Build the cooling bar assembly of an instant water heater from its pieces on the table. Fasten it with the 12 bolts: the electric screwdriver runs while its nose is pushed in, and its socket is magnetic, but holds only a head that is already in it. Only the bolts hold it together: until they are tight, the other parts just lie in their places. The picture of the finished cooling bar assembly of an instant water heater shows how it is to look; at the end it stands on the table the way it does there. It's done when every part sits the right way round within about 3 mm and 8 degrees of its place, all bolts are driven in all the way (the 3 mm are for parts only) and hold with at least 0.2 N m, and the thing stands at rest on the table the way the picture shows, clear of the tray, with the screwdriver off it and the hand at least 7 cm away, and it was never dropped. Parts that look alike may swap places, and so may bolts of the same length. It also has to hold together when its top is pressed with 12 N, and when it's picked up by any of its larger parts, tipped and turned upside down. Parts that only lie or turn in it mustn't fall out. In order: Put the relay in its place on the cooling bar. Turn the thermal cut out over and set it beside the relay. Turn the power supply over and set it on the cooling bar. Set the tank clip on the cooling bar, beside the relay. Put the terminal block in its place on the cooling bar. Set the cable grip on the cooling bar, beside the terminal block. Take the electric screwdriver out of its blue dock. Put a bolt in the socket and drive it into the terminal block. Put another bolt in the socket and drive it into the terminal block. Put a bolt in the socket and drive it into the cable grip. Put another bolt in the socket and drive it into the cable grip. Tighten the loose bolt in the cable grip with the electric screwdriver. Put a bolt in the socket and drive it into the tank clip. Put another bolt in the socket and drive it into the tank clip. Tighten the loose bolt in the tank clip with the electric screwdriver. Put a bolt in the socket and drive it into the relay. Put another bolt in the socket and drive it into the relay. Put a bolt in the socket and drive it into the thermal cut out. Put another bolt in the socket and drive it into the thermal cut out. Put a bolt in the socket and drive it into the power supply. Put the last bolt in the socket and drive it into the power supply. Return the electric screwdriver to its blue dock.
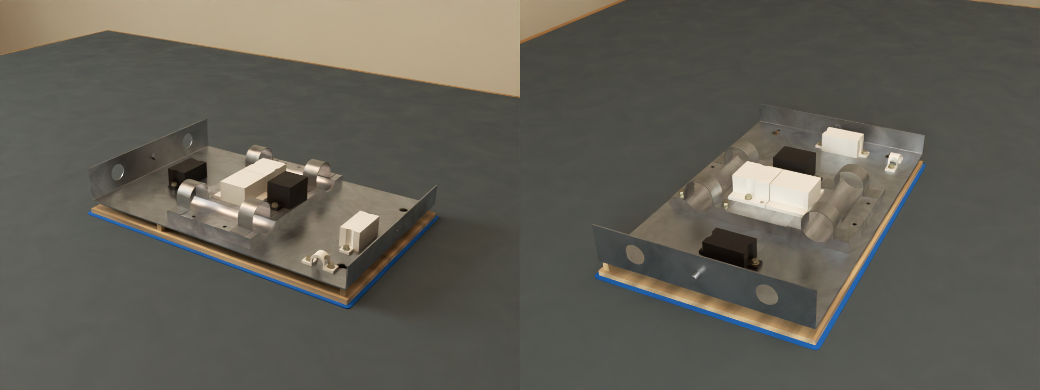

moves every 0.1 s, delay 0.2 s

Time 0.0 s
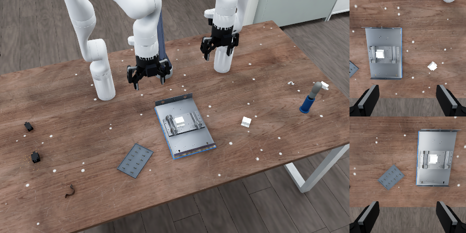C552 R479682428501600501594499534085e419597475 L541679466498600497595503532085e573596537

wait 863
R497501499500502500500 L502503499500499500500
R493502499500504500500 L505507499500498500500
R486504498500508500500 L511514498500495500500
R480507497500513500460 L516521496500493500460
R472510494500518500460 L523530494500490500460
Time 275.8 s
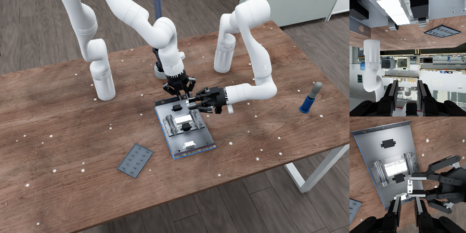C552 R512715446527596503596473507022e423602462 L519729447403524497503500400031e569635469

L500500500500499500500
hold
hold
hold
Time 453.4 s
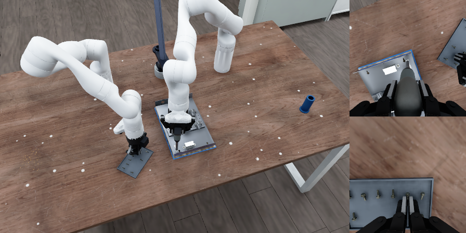C552 R460769411500600501548499588002e400640414 L507730409503600502400503502034e520634487

R500495500
R500491500
R500489500
R500490501
hold
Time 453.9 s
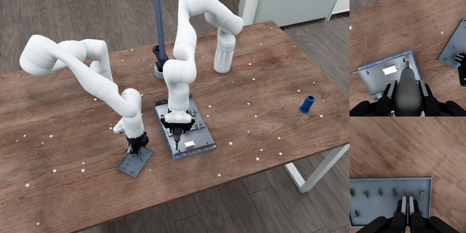C552 R460767411500600501548499588002e399638415 L507730409503600502400503502034e520634487

R500498500
hold
hold
hold
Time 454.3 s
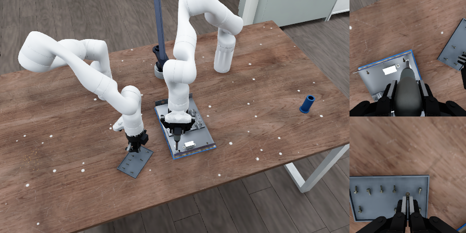C552 R460764411500600501548499588002e398637416 L507730409503600502400503502034e520634487

hold
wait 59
R500499500501501499500 L501500500
R501499501502503498500 L501498500
R501499502504507497500 L501493500
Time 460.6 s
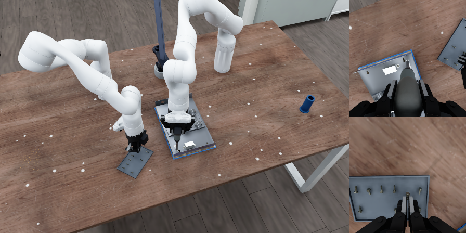C552 R460764411500600501548499588002e398637416 L507730409503600502400503502034e520634487

R501498505507511495500 L500487500
R501496507511516493500 L500479500
R502495509515521492500 L499476500
R502495509517524492500 L496477503
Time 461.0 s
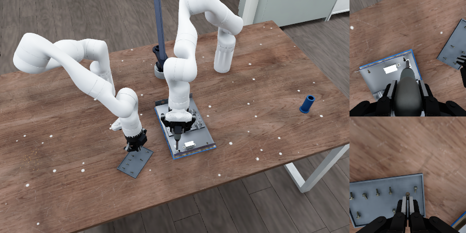C552 R461763413506599508558490581002e394638416 L507726409503600501400503502034e521633487

R502495510519524492500 L491476506
R502495510521524493500 L482476511e493496510
R502495510522524494500 L474479515
R502495510523523495500 L466483520
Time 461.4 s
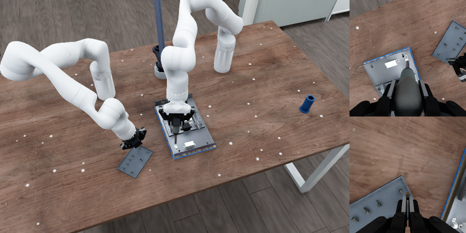C552 R463760418523593527578465552002e381645415 L505717411503600501400503502034e522631489

R502495511524522497500 L460486524
R502495510526521498500 L455489526
R502496511527520499500 L454491526
R501496511527519500500 L459494523
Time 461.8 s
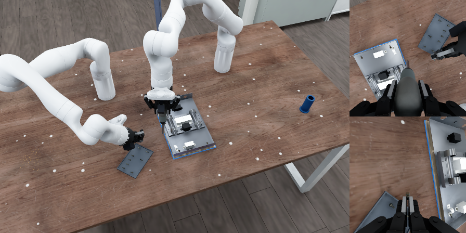C552 R465757422541579546586450509002e369657414 L490710420503600501400503502034e517629495

R501495512528517501500 L466497520
R501494512529516502500 L476498514
R502496512530514503500 L484499510
R502496511529512503500 L491499506
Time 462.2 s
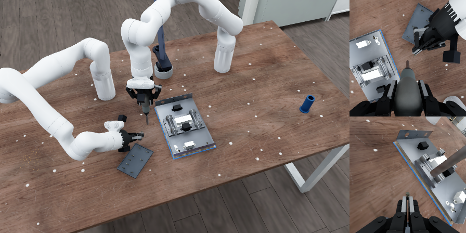C552 R466753426555558560583456466002e362669412 L474708429503600501400503502034e510631501

R502496510529510503500 L496500503
R501496509527509504500
R501497509523506503500 L500499500
R501498506517504502500
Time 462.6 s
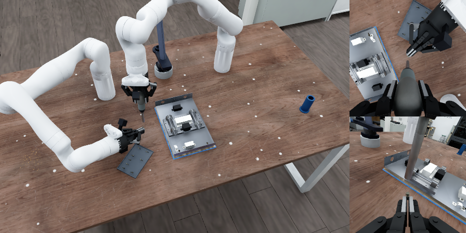C552 R468750429564533569576481438002e360682410 L470708432503600501400503502034e508631502

R501499504511502502500
R500499502506501501500
hold
hold
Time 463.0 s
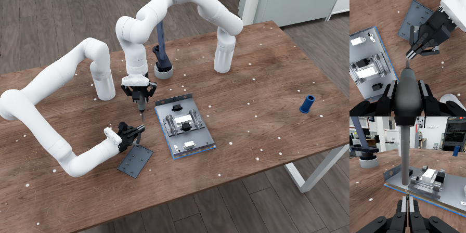C552 R468749431567520571573498432002e359690409 L470708432503600501400503502034e508631502

hold
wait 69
L500500500
L500502497
L499505495
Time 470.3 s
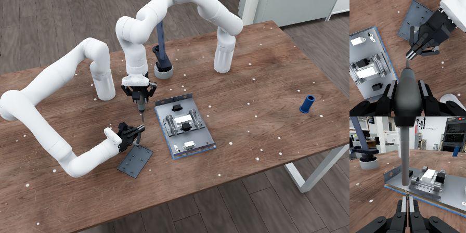C552 R468749431568519571573498431002e359691409 L470708432503600501400503502034e508631502

L500507496
L500506499
L501504500
L500503500
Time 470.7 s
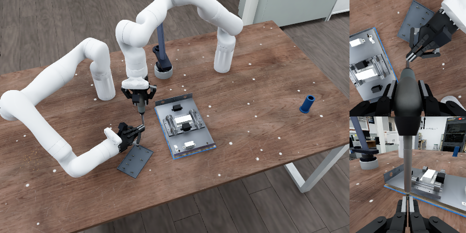C552 R468749431568519571573498431002e359691409 L470710430503600502400503502034e508633500

L501501500
hold
L501500501
L500500502
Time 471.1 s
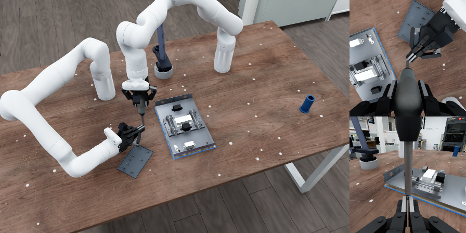C552 R468749431568519571573498431002e359691409 L470711430503600501400503502034e508632501

L498500501
L497500500
L498500498
L500500498500499500500
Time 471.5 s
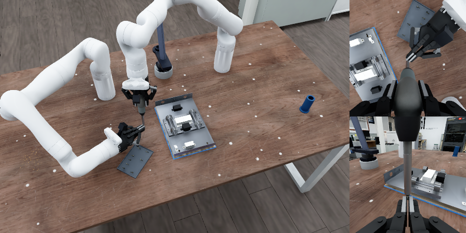C552 R468749431568519571573498431002e359691409 L470711431503600501400503502034e508632501

L501500499500494501500
L501500500500488501500
R500499501501500500500 L500500501500481500500e495501505
L499500501500476500500
